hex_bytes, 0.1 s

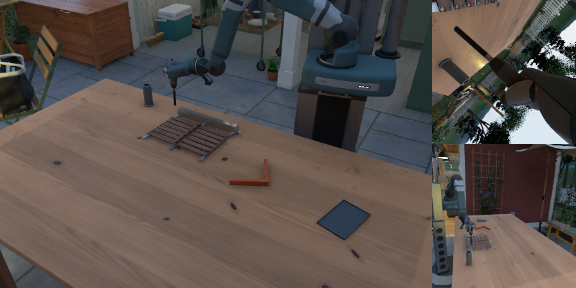R -216 665 1579, -58 9 81, -80 10 -59, 0, tips 35 63 103, 20 37 68, 5 35 70. Base. Camera 880, -1 55 83, 100 1 0

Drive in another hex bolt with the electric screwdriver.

8757F680F800800800FFF800800800800800800800800800800800800
